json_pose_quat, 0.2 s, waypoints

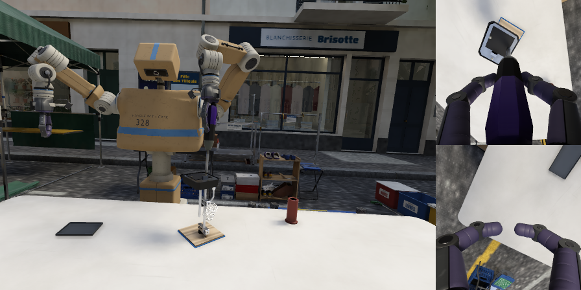R 352 -338 292, 0 0 -100, 87 49 0, 14, tips 0 -16 130, 0 15 131. L 402 282 355, 16 3 -99, -93 35 -14, 27, tips 0 23 145, 0 -20 146. Base. Camera 1155 336 409, -99 -3 -14, -4 100 4
{"right": {"position": [0.352, -0.338, 0.292], "rotation": [0.000, -0.504, -0.864, 0.000], "gripper": 0.014, "thumb": [0.000, -0.016, 0.130], "index": [0.000, 0.015, 0.131]}, "left": {"position": [0.402, 0.282, 0.355], "rotation": [0.072, -0.571, 0.817, -0.034], "gripper": 0.027, "thumb": [0.000, 0.023, 0.145], "index": [0.000, -0.020, 0.146]}, "base": [0.000, 0.000, 0.000]}

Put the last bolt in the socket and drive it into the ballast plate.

{"right": {"position": [0.351, -0.338, 0.292], "rotation": [0.006, -0.504, -0.864, -0.003], "gripper": 0.015, "index": [0.000, 0.015, 0.130]}, "left": {"position": [0.422, 0.274, 0.358], "rotation": [0.039, -0.569, 0.821, 0.016], "gripper": 0.012, "thumb": [0.000, -0.003, 0.134], "index": [0.000, 0.015, 0.127]}}
